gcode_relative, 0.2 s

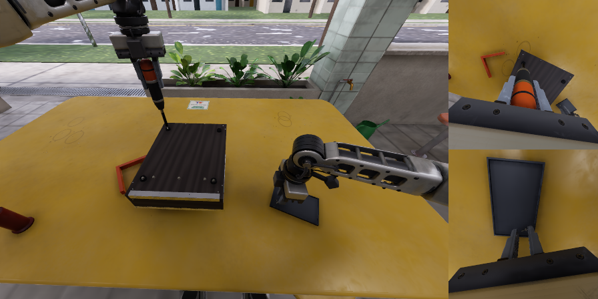R 352 -185 39, 0 0 -100, -99 13 0, 20. L 574 212 309, 0 0 -100, 16 -99 0, 34. Base. Head 0 45. Camera 121 0 486, 71 0 -71, 0 -100 0

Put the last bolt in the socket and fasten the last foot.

T1 G91 G1 X0.8 Y1.3 Z-7.5 A0.0 B0.0 C-2.7 S19.8
T2 G91 G1 X0.0 Y0.0 Z0.0 A0.0 B0.0 C0.0 S23.8
